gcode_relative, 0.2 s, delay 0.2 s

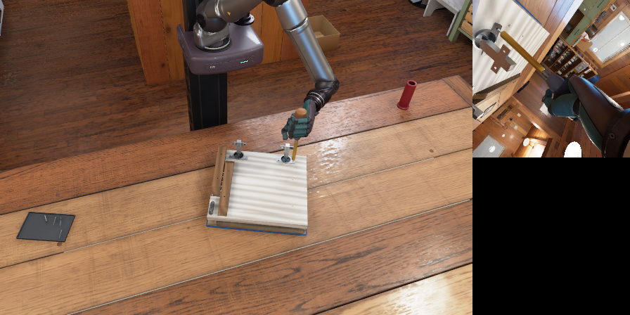R 536 75 213, 0 -100 -5, 98 1 -21, 0, tips 35 63 103, 20 37 69, 5 35 70, -9 28 69, -21 27 69. Base. Camera 1362 -338 1087, -64 21 -74, 31 95 1

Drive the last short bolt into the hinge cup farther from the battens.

G91 G1 X0.0 Y-0.6 Z-1.2
M100 (middle) 0.2 0.0 0.9
